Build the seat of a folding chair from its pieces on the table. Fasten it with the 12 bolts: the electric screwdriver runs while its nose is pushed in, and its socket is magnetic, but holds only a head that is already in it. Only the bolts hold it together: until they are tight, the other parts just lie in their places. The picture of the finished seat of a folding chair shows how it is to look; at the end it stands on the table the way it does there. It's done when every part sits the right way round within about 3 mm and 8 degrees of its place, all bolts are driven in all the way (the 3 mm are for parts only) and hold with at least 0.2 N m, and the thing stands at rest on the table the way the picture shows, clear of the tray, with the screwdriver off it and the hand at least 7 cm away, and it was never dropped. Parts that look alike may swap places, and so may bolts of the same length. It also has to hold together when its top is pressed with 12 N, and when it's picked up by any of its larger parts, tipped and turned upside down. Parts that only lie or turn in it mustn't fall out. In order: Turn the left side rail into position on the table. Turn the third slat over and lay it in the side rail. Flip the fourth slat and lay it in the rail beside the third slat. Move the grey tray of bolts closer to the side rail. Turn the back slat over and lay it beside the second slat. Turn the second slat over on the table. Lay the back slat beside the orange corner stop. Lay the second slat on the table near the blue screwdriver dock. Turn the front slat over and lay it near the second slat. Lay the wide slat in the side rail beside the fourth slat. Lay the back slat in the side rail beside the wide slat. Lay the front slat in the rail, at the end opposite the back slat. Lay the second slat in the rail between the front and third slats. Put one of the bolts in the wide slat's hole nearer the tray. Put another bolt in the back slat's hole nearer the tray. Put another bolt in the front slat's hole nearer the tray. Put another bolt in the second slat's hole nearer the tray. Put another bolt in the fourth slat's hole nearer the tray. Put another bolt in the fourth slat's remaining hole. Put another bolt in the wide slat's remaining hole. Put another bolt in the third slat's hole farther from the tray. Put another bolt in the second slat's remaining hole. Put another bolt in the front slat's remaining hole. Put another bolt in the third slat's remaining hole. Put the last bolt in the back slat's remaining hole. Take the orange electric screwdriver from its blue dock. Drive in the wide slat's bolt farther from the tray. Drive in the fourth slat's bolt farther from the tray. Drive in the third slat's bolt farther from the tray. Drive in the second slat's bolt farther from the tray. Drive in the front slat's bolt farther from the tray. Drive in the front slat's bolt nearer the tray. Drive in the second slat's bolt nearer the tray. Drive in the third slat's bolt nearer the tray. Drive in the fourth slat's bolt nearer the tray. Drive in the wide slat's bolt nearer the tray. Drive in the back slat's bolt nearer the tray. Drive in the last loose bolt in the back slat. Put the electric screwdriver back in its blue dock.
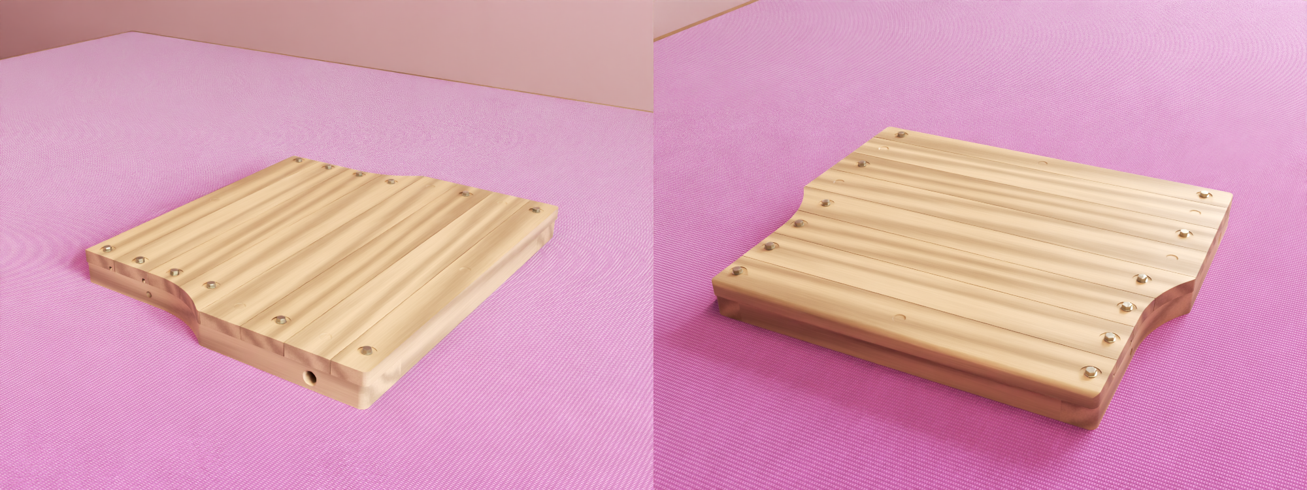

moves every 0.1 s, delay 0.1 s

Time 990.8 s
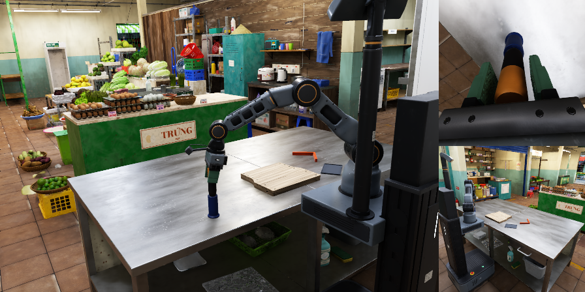C516 R485624565480598496479499598049e574542563

R500469499
R500474500
R500481500
R500491500
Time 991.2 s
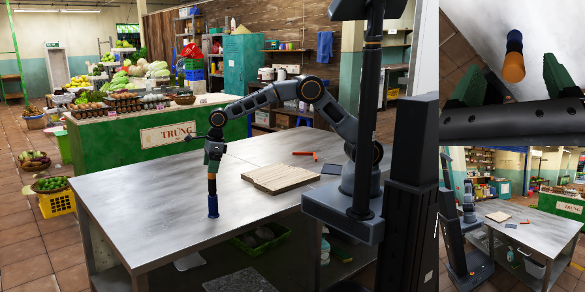C516 R485612564480598496479499598079e577539563

hold
hold
hold
hold
